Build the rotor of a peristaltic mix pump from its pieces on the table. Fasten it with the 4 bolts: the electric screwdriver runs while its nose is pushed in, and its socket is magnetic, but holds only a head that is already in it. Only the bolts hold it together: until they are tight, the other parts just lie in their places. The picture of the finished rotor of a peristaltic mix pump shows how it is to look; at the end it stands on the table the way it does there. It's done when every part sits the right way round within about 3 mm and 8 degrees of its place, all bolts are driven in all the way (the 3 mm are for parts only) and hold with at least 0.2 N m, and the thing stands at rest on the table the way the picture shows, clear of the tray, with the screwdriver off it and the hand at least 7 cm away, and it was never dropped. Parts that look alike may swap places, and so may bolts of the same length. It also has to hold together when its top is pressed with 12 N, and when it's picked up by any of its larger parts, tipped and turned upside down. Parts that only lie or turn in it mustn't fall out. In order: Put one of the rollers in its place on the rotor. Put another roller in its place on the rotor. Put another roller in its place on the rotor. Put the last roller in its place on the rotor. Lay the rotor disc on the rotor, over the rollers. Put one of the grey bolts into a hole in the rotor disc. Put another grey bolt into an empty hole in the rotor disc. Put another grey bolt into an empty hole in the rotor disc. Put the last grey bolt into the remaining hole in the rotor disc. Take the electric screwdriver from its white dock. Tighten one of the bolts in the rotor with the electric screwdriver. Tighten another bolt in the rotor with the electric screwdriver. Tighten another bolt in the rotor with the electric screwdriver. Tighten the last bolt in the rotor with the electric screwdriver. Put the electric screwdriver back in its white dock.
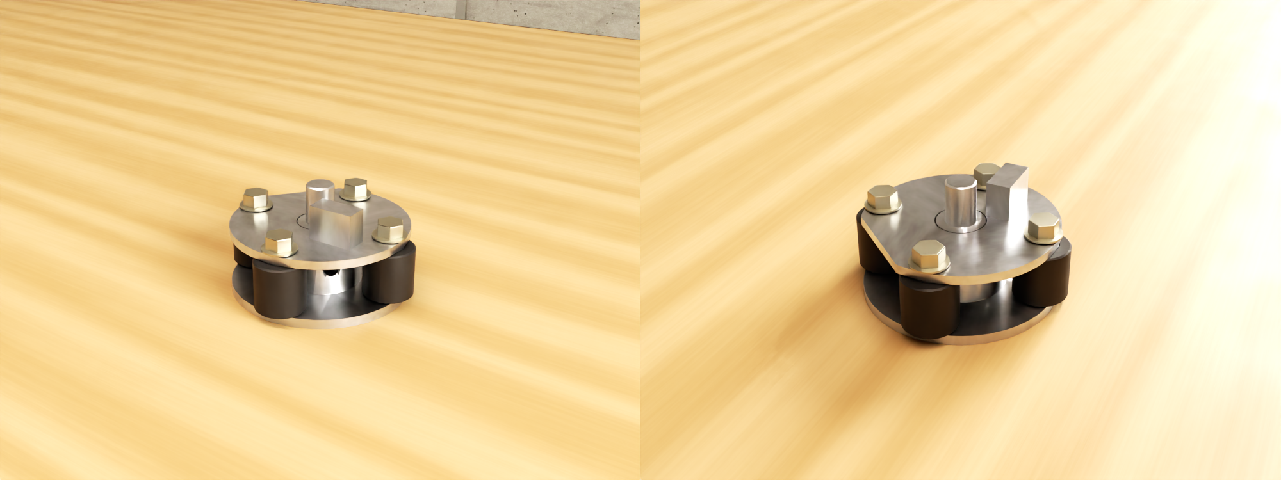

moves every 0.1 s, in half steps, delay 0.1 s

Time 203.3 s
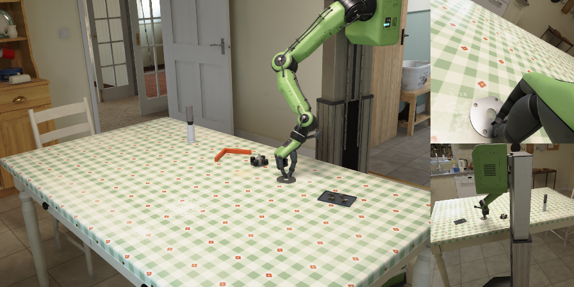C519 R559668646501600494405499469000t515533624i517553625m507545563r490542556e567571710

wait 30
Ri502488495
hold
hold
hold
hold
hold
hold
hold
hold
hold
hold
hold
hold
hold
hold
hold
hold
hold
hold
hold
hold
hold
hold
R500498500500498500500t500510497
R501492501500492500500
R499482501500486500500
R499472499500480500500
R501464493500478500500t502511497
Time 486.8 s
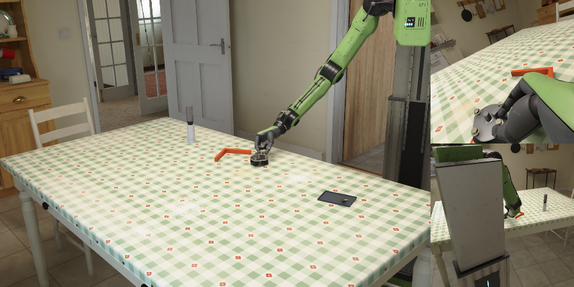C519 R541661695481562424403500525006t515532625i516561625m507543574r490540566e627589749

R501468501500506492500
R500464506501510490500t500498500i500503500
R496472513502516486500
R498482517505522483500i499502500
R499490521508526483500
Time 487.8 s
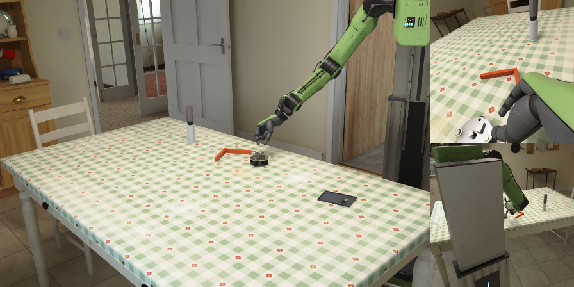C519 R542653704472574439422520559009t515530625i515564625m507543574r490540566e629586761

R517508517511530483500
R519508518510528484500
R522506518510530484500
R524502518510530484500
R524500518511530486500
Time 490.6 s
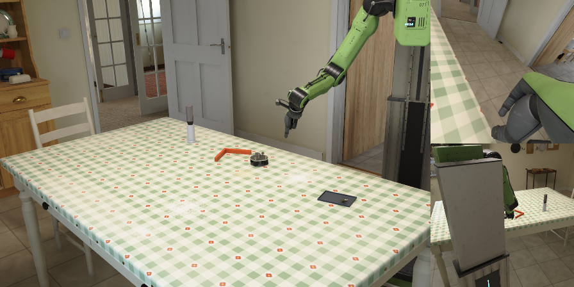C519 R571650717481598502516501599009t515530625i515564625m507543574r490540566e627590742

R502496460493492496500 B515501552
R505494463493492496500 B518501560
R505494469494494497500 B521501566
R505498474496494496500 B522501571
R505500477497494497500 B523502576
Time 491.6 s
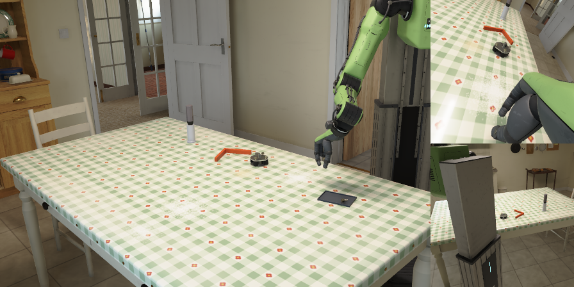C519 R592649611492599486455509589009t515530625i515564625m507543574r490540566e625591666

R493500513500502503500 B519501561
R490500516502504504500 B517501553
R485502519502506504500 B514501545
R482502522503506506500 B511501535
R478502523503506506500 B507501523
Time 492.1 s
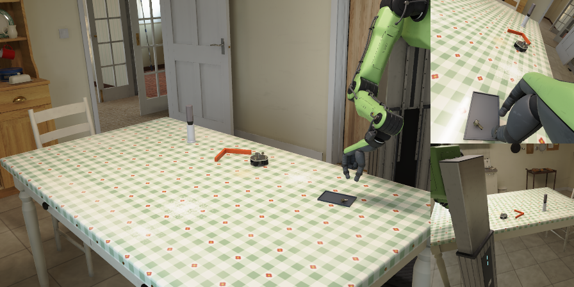C519 R607649588491599486442506581009t515530625i515564625m507543574r490540566e630591648

R475504526503508508500 B503501512
R474506530503508508500
R478504526502506507500
R486502514502504504500
R493502507500504503500
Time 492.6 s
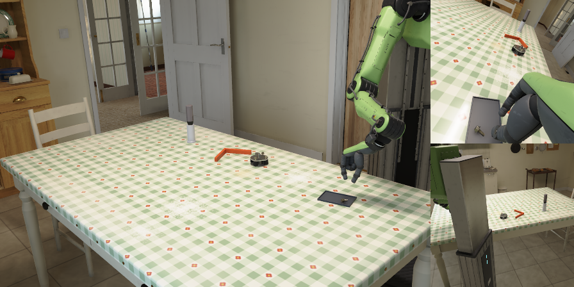C519 R604650590484598489445501583009t515530625i515564625m507543574r490540566e629590646

R494500503
hold
hold
R501500501
hold
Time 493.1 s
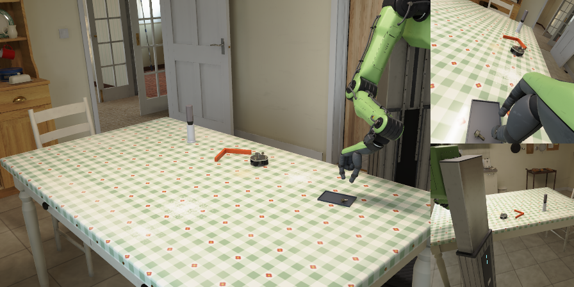C519 R603650591483598489446500584009t515530625i515564625m507543574r490540566e628590646

hold
R500500500500500500500 B500500500
hold
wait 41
R497506497501500499500
R493518493503496497500
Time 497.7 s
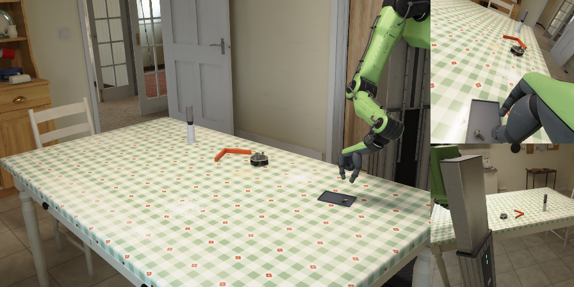C519 R603651591483598489446500584009t515530625i515564625m507543574r490540566e628590646

R488532489504494493500
R485540483507494490500
R484542482508494488500
R487536485508494488500
R493526490505496491500
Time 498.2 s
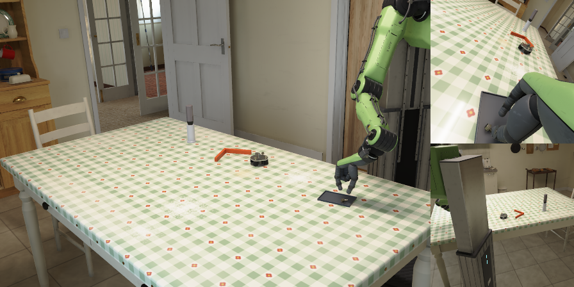C519 R599660587492600495442500581009t515530625i515564625m507543574r490540566e631588639

R497518494504498493500
R499514499
R500512500503500497500
R500512500503500497500
R499510499503500497500
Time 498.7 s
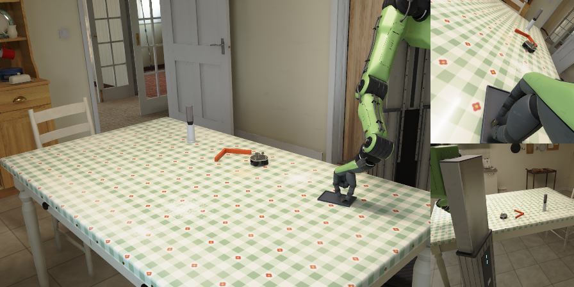C519 R599665587498600499440500580009t515530625i515564625m507543574r490540566e633586631

R499510499503500497500
R499510499503500497500
R500508500503500497500
R499506499503500497500
R499504501503500497500
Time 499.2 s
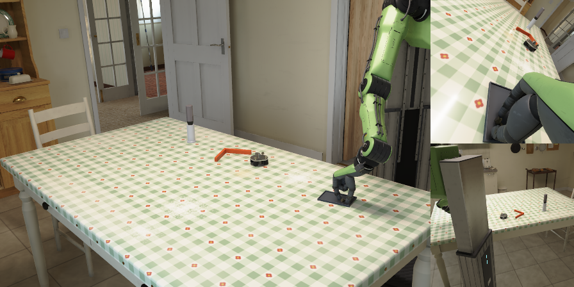C519 R598668586501600501441500580009t515530625i515564625m507543574r490540566e634585628

R500502500
hold
Rt500499500
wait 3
Rt501498500i500501500
R500500503499500501500
R501498501
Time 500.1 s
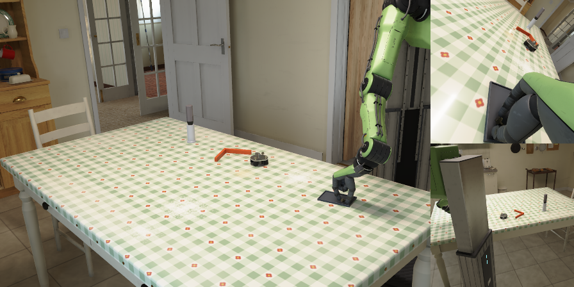C519 R598668586502600502441500580009t515530624i515564625m507543574r490540566e634584626

R500498500t500499500
hold
Rt500501500
hold
hold
hold
hold
hold
Rt499500500
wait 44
R500500500500498500500
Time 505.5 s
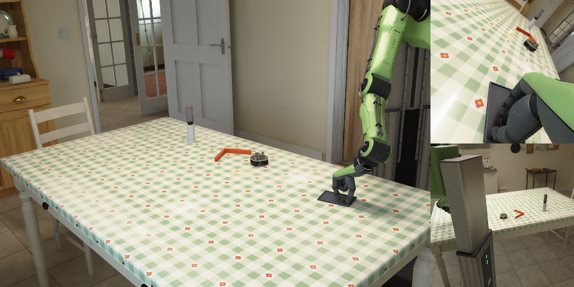C519 R598668586501600501441500580010t515529624i515564625m507543574r490540566e634584627

R503500497501496496500
R503498494504494493500
R503496491504496493500
R501496493
R503496494503500497500
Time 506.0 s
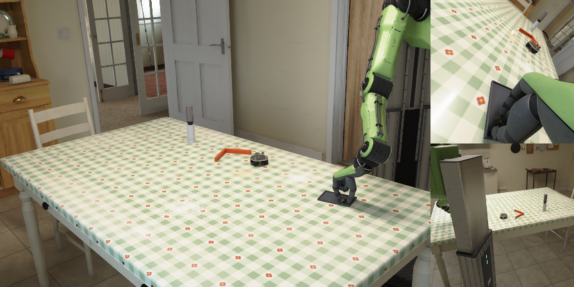C519 R599667585505600504438500578010t515529624i515564625m507543574r490540566e634583625

R501496499
R500498500500500500500
R499500501499500501500
R494502503
R492504503501500499500
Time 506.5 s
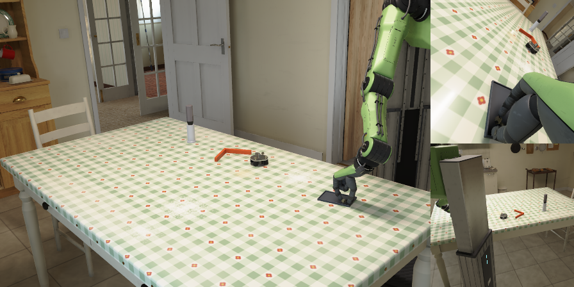C519 R599667585505600504438500578010t515529624i515564625m507543574r490540566e634582623

R494504500504500496500
R499502499504500496500
hold
hold
R501500501500500500500
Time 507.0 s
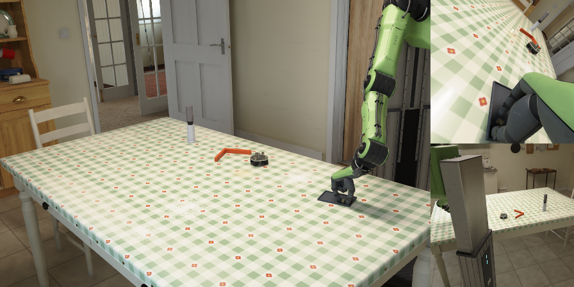C519 R598668585508599506438500578010t515529624i515564625m507543574r490540566e634580620

hold
hold
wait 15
Rt500505500i500496500
hold
Rt500505500i500495500
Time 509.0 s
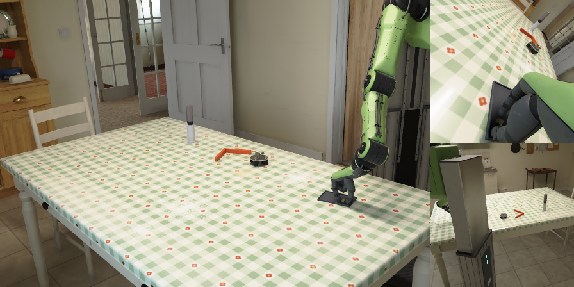C519 R598668585508599506438500578008t515530624i515564625m507543574r490540566e634580620

Rt500504500i501495500
Rt500504500i501495500
Rt500502499i500497499
Rt501505498i501496498m500500498r500500498
Rm500500497r500500497
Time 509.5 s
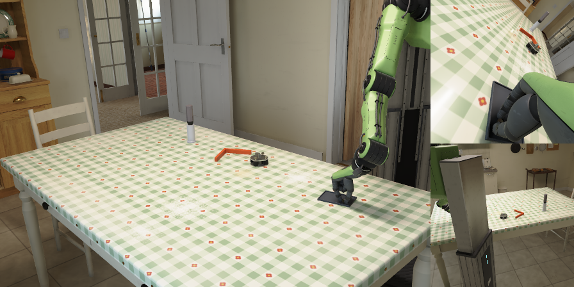C519 R598668585508599506438500578001t515535625i516558626m507543574r490540566e634580620

Rt501506499i501495499m500500497r500500497
Rt500505499m500500497r500500497
R500498500501500499500m500500497
R499496499504500496500m500500497r500501498
R499494499507500493500
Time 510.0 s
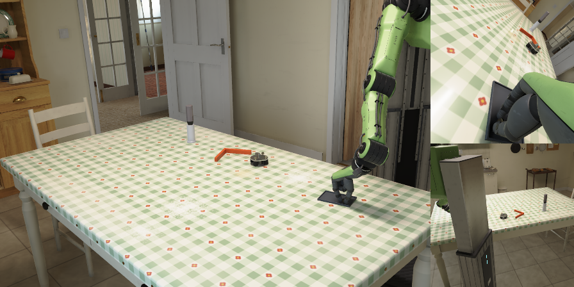C519 R598667585509599507438500578000t515536624i516558626m507544569r490540561e634579618

R499492499505500491500r500501499
R499490499506500494500
R500492500503500497500t501505499
R500496500501500499500
hold
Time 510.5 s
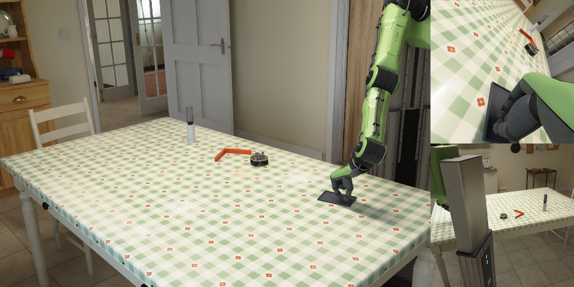C519 R598666585514598511438500578000t515536624i516558626m507543568r490542560e634575614

R500500500
hold
hold
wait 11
Rt501505498
hold
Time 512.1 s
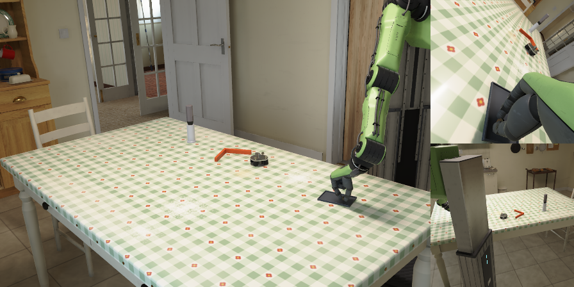C519 R598666585514598511438500578000t515536625i516558626m507543568r490542560e634575613

hold
hold
Rt501505499
hold
hold
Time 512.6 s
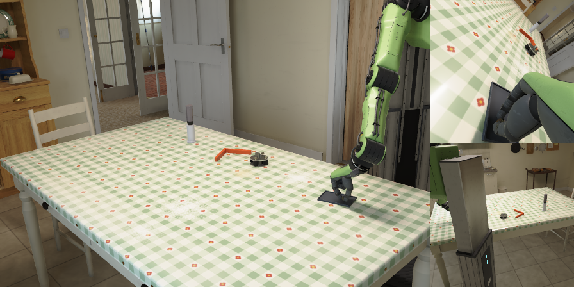C519 R598666585514598511438500578000t516536624i516558626m507543568r490542560e634575613

hold
hold
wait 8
R500494500503500497500
R499482499506498494500
R490476499507492493500
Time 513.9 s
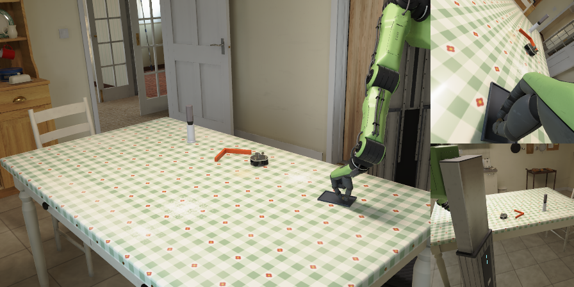C519 R598665585516598513438500578000t516536624i516558626m507543568r490542560e634574613

R480482500505486491500
R472490504503478491500
R465496502500470494500
R459500505498464496500
R458502504497464494500
